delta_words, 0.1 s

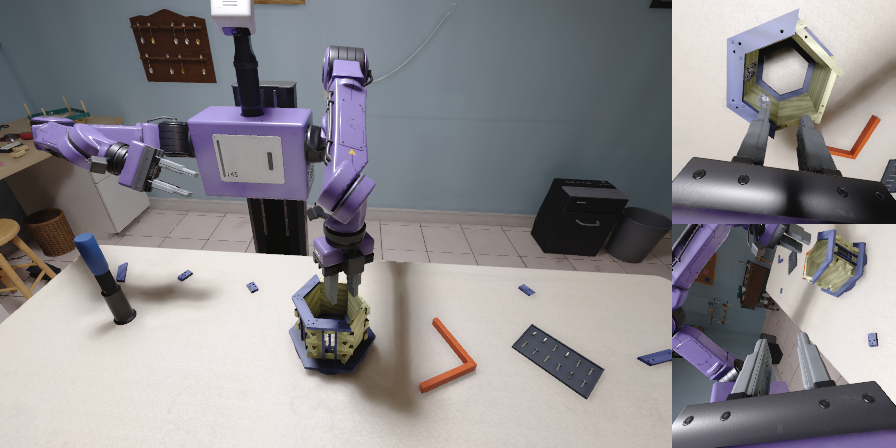R -314 312 618, 94 35 -7, -34 81 -48, 33. L 16 440 430, -1 100 -1, 90 1 44, 33. Base. Camera 620, 1 56 83, 100 -1 0

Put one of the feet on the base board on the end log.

L right 63 up 3 away 3 tipaway 0
